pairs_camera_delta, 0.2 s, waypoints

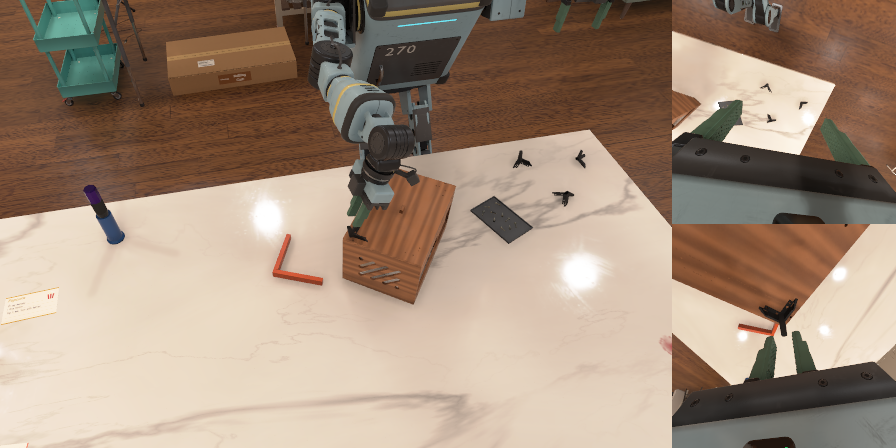R 44 -17 1131, -32 70 64, 35 71 -61, 23. L 643 -530 1336, -6 67 74, 96 -16 22, 110. Base. Camera 1082, -1 -65 -76

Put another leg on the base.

R: position x=+0 y=+0 z=+0 rotation rx=+0.1 ry=+0.0 rz=+0.0 | L: position x=+20 y=+14 z=-8 rotation rx=-2.0 ry=-9.6 rz=-1.2 | base forward=+0 left=+0 turn_left=+0.0
